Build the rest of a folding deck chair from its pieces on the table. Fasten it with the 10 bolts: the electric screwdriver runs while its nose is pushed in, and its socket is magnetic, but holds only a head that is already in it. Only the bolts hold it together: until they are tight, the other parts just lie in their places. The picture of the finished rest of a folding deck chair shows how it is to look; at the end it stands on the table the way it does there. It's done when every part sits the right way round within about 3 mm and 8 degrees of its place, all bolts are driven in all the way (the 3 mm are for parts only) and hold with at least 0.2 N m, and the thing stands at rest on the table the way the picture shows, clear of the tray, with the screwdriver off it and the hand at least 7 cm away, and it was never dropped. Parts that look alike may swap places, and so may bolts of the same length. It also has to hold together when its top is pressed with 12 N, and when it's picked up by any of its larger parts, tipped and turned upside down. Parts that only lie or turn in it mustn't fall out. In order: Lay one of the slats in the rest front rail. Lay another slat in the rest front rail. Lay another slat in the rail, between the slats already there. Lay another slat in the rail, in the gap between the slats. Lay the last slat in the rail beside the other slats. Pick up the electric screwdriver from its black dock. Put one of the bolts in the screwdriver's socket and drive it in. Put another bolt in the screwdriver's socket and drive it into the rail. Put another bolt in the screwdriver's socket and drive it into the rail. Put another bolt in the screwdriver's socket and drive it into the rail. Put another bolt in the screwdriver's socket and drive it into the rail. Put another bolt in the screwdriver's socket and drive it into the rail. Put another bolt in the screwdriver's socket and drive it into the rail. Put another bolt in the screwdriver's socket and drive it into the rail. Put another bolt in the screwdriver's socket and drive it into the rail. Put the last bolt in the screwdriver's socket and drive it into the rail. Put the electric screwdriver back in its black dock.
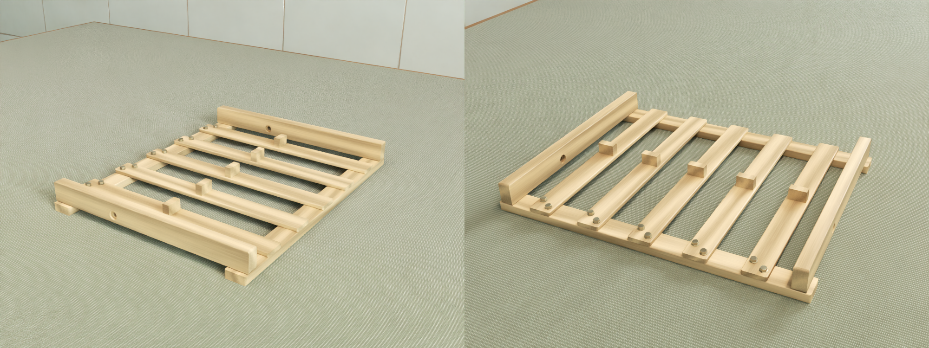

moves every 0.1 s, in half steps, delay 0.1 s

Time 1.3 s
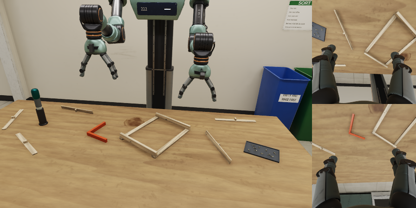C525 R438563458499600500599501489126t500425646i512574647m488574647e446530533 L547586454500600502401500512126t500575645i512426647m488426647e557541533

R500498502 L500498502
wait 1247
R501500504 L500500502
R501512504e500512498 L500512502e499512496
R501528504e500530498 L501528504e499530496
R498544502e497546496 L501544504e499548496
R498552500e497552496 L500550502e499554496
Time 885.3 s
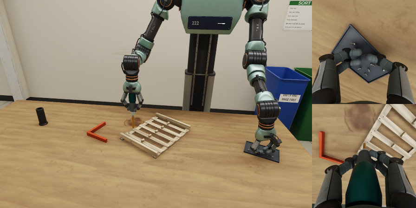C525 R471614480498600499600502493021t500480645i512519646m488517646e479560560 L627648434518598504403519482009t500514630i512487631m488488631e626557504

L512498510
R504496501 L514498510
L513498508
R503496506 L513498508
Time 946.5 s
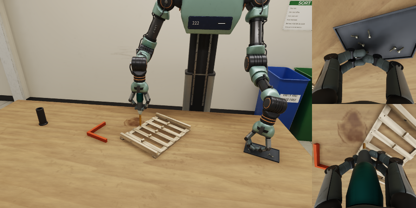C525 R479618490498600499600502492021t500480645i512519646m488516646e484561570 L617648440480598491570508429000t500505628i512495629m488497630e635564518

L490472500507482503500
L482474499511464508500
L471480499516446514500
L466486501521436517500
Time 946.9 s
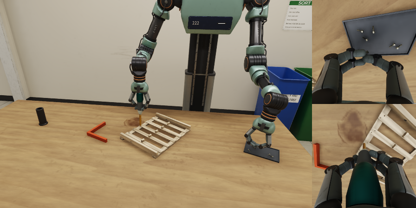C525 R479618490498600499600502492021t500480645i512519646m488516646e484561570 L616643440479597492575511435000t500505628i512495629m488497630e635564519

L464490500523430519500
L464492500525430518500
L463492498529428518500
L464490500531430517500
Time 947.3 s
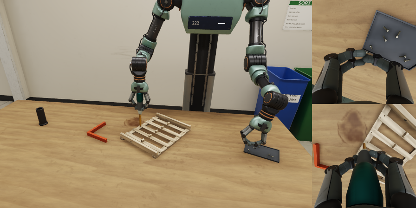C525 R479618490498600499600502492021t500480645i512519646m488516646e484561570 L608640440469595495594530484000t500505628i512495629m488497630e634563517

L464490500531430515500
L464490500533432515500
L464492500535434515500
L464492500537434514500
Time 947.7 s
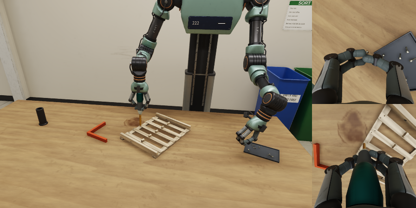C525 R479618490498600499600502492021t500480645i512519646m488516646e484561570 L600638439460592498585538537000t500505628i512495629m488497630e632562515

L464492500538434512500
L463492498538434512500
L464492500543434513500
L464492500545436513500
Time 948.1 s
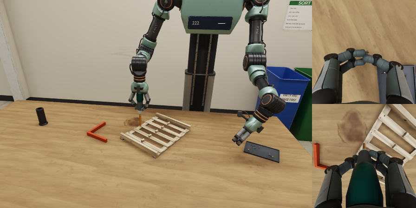C525 R479618490498600499600502492021t500480645i512519646m488516646e484561570 L592637438452587502554528579000t500505628i512495629m488497630e630561512

L464490500546438511500
L464492500546440511500
L464490500546440511500
L464490500548442508500
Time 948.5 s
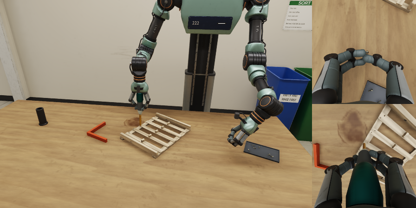C525 R479618490498600499600502492021t500480645i512519646m488516646e484561570 L584635438443582506511501599000t500505628i512495629m488497630e629560509

L462492500552442508500
L463492498550446508500
L467492499550448508500
L474494500541458505500
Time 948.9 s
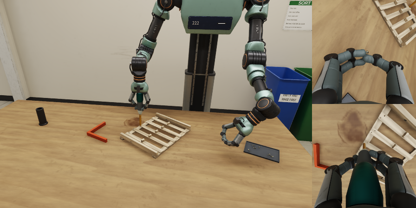C525 R479618490498600499600501492021t500480645i512519646m488516646e484561570 L577634437435575509473466590000t500505628i512495629m488497630e626558505

L480496501529470503500
L488496500516484501500
L496498501506494501500
L500498500
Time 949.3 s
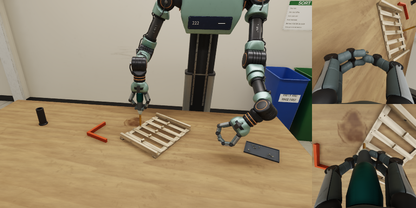C525 R479618490498600499600501492021t500480645i512519646m488516646e484561570 L573634437431571510456447573000t500505628i512495629m488497630e625556503

hold
hold
hold
hold
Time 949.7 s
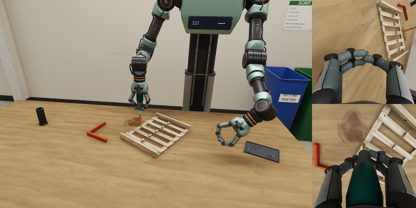C525 R479618490498600499600501492021t500480645i512519646m488516646e484561570 L573633437430571510455446572000t500505628i512495629m488497630e625556503

hold
hold
hold
hold
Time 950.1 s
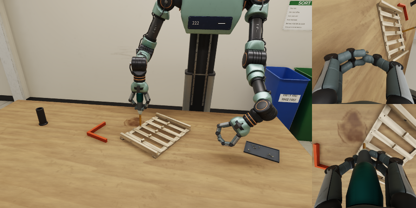C525 R479618490498600499600501492021t500480645i512519646m488516646e484561570 L573633437430571510456446572000t500505628i512495629m488497630e625556503

hold
hold
hold
hold
hold
hold
Ri500481492
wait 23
R499502504500500498500
R495496505499500496500
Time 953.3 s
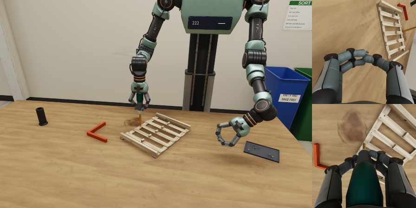C525 R479618490499600499600501492021t500480645i512519646m488516646e484561570 L573633437430571510456446572000t500505628i512495629m488497630e625556503

R485496507500500486500
R473500506498500476500
R463504508499500468500
R459506509498500464500
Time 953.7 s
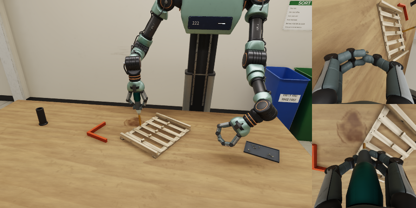C525 R476617490510600498599490493021t500480645i512519646m488516646e476557571 L573633437430571510456446572000t500505628i512495629m488497630e625556503

R457508509496500462500
R459510509496500462500
R461512508498500464500
R465514508499500468500
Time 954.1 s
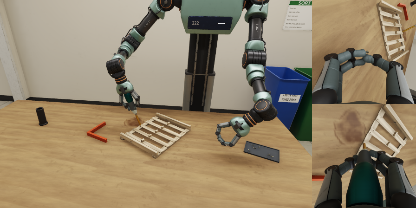C525 R468619491535593496593464493021t500480645i512519646m488516646e462547571 L572633437430571510455446572000t500505628i512495629m488497630e625556503

R475510506498500476500
R485504505497500482500t500522491i500480492
R493494505498500490500
R499486504501500496500
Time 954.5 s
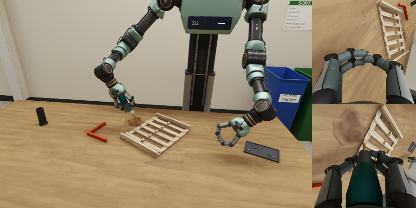C525 R464621492550586495586450494021t500480645i512519646m488516646e460546567 L572634437430571510455446572000t500505628i512495629m488497630e625556503

R502480502t500523490
R504480499
R515478492500500500500
R530474483500500498500
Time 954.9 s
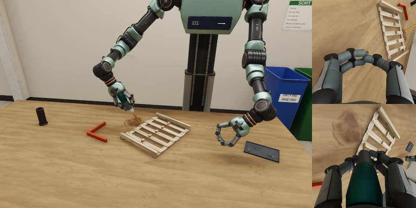C525 R463618492552585495585448494021t500480645i512519646m488516646e459545567 L572633437430571510455446572000t500505628i512495629m488497630e625556503

R548470470497500496500
R566468459497500496500
R581470450497502494500
R586472445497502494500
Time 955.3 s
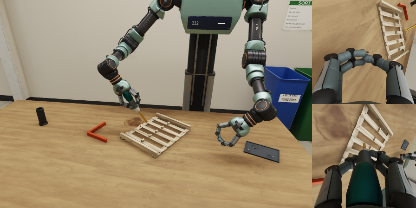C525 R474613484554584494584446494021t500480645i512519646m488516646e461547565 L572633437431571510455446572000t500505628i512495629m488497630e625556503

R586474445497500492500
R590474443497500492500
R588476445497502494500
R588476445497502494500
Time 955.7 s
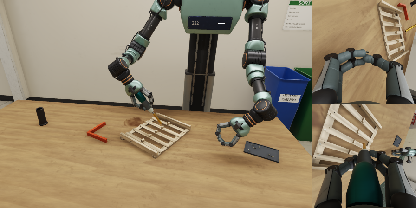C525 R492608473558581492581442494021t500480645i512519646m488516646e472555557 L572634437430571510455446572000t500505628i512495629m488497630e625556503

R590476445497500494500
R589476447497500494500
R590476445497502492500
R590476445497502492500
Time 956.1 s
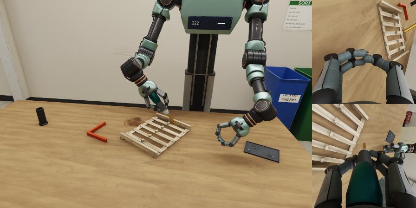C525 R508605462561579490579439495021t500480645i512519646m488516646e486562547 L572634437430571510455446572000t500505628i512495629m488497630e625556503

R588476445497500494500
R588476443497500494500
R581476448497502494500
R574478454497502494500
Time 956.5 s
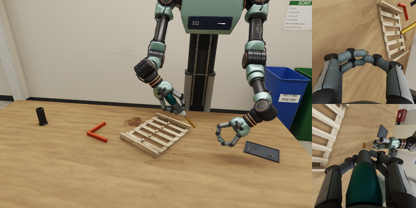C525 R528600449565575488575434496021t500480645i512519646m488516646e501563536 L572634437430571510455446572000t500505628i512495629m488497630e625556503

R551484467
R537488478498500498500
R519492491
hold
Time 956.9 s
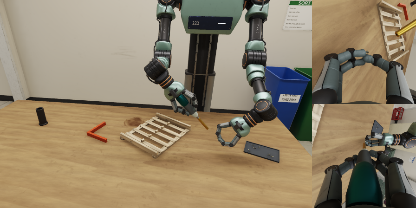C525 R539598442566574487574433496021t500480645i512519646m488516646e510562529 L573634437430571510456446572000t500505628i512495629m488497630e625556503

hold
hold
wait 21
R504502501504504499500
R514510498514514498500 L498494502
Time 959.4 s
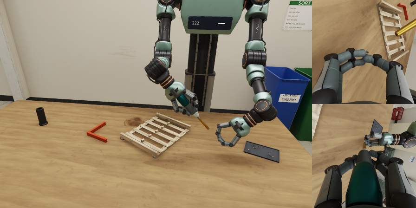C525 R539597442567574487574433496021t500480645i512519646m488516646e511562529 L572634437430571510456446572000t500505628i512495629m488497630e625556503

R523522492524524496500
R533530489530532495500 L497492505
R531530491526530496500 L497492505
R524520496516518497500 L495490505
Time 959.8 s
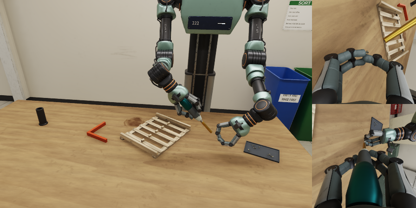C525 R542601441567574488571432480021t500480645i512519646m488516646e514561527 L572633437430571510455446572000t500505628i512495629m488497630e625557504

R510508500506508499500 L495492505
L495494505
L498492502
R500496502 L500494502
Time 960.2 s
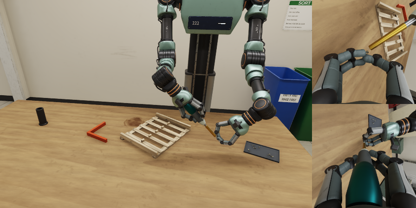C525 R546606439567574487566434465021t500480645i512519646m488516646e516561527 L571632437430571510455446572000t500505628i512495629m488497630e624557505

hold
L500500502
L500498502
hold
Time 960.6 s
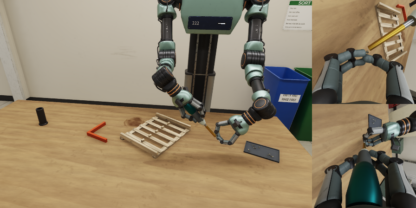C525 R546606439567574487566434465021t500480645i512519646m488516646e516561527 L571632437430571510456446572000t500505628i512495629m488497630e624557505

L501496504
hold
hold
L500498502
hold
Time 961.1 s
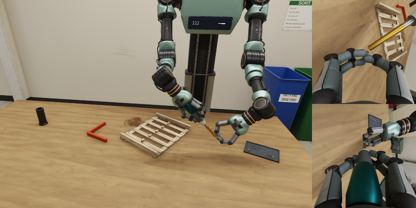C525 R546605439567574487566434465021t500480645i512519646m488516646e516561526 L571631437430571510456446572000t500505628i512495629m488497630e624557505

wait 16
L500496502
L500496500
L498496498
L496494499
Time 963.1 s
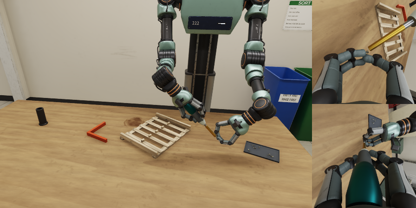C525 R546605439567574487566434465021t500480645i512519646m488516646e516561526 L571631437430571510456446572000t500505628i512495629m488497630e624557505

L494494501
L496494503
L496494503
hold
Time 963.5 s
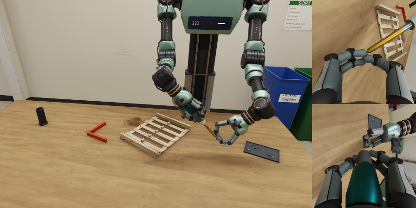C525 R546605439567574487566434465021t500480645i512519646m488516646e516561526 L570631436430571510456446572000t500505628i512495629m488497630e624557504

L499494504
L498494502
hold
L498496502
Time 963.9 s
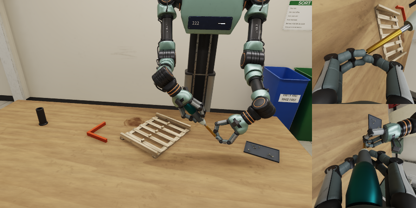C525 R546605439567573487566434465021t500480645i512519646m488516646e516561527 L569630436430571510456446572000t500505628i512495629m488497630e623557504

hold
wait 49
L498498502i500501500
Lt500502500i500498500m500498500
Lt500506501i500494501m500493501
